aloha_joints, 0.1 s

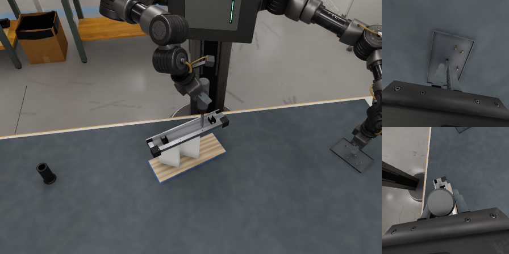R joints 114 7 -103 65 -70 52 40, 561 3 368, -25 45 -86, 87 50 0, 37. L joints 75 64 -94 63 -72 2 -46, 476 626 35, 0 0 -100, 70 -71 0, 9. Torso joints 718. Base. Camera 1267 30 1099, -62 -6 -78, -10 99 1
[1.317, 1.117, -1.646, 1.095, -1.253, 0.038, -0.801, 0.08, 1.995, 0.114, -1.805, 1.142, -1.217, 0.914, 0.697, 0.34, 0.718, 0.000, 0.000, 0.000]

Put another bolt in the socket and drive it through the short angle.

[1.313, 1.112, -1.648, 1.084, -1.247, 0.042, -0.807, 0.09, 1.993, 0.113, -1.806, 1.140, -1.216, 0.913, 0.697, 0.25, 0.718, 0.000, 0.000, 0.000]
